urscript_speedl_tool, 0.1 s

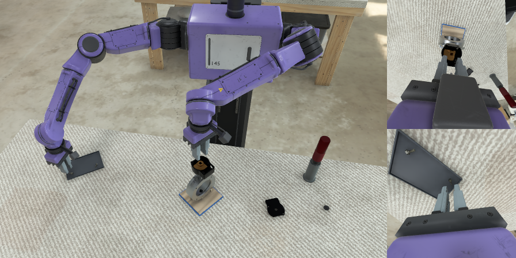R -530 968 742, -5 100 2, -30 1 -96, 16. L 2 754 630, -2 100 2, 76 0 65, 23. Camera 1008, -2 72 70, 100 3 0

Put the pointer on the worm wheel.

speedl(in_tool([0.000, 0.000, 0.000, 0.00, 0.00, 0.00]), a=5) # right
rq_move(212) # right
speedl(in_tool([-0.002, -0.001, -0.004, 0.00, 0.00, 0.00]), a=5) # left
rq_move(191) # left
